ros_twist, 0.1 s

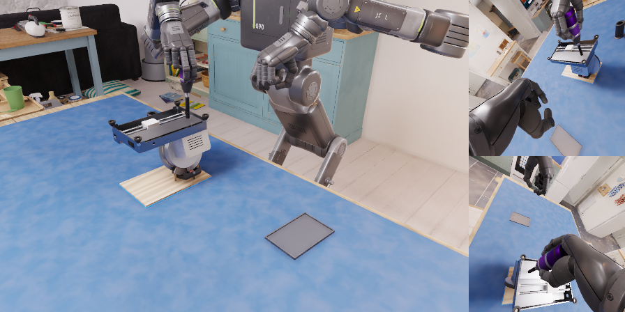R 446 35 314, -4 3 -100, 42 91 1, 27, tips 13 28 124, 25 70 125, 5 70 125, -10 43 56, -22 42 51. L 401 297 322, 0 0 -100, -82 57 0, 3, tips 18 -33 106, 18 -60 108, 7 -43 74, -10 -40 66, -22 -39 59. Base. Camera 1058 834 621, -62 -62 -49, -71 70 0

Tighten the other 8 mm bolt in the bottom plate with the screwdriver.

right_twist: {linear: {x: -0.001, y: -0.007, z: 0.000}, angular: {x: 0.00, y: -0.01, z: -0.70}}
right_gripper: {position: 0.012}
right_thumb: {thumb_x: 0.000, thumb_y: 0.000, thumb_z: 0.000}
right_index: {index_x: 0.000, index_y: 0.000, index_z: 0.000}
right_middle: {middle_x: 0.000, middle_y: 0.000, middle_z: 0.000}
right_ring: {ring_x: 0.000, ring_y: 0.000, ring_z: 0.000}
right_little: {little_x: 0.000, little_y: 0.000, little_z: 0.000}
left_twist: {linear: {x: 0.000, y: 0.000, z: 0.000}, angular: {x: 0.00, y: 0.00, z: 0.00}}
left_gripper: {position: 0.003}
left_thumb: {thumb_x: 0.000, thumb_y: 0.000, thumb_z: 0.000}
left_index: {index_x: 0.000, index_y: 0.000, index_z: 0.000}
left_middle: {middle_x: 0.000, middle_y: 0.000, middle_z: 0.000}
left_ring: {ring_x: 0.000, ring_y: 0.000, ring_z: 0.000}
left_little: {little_x: 0.000, little_y: 0.000, little_z: 0.000}
cmd_vel: {linear: {x: 0.000, y: 0.000}, angular: {z: 0.00}}
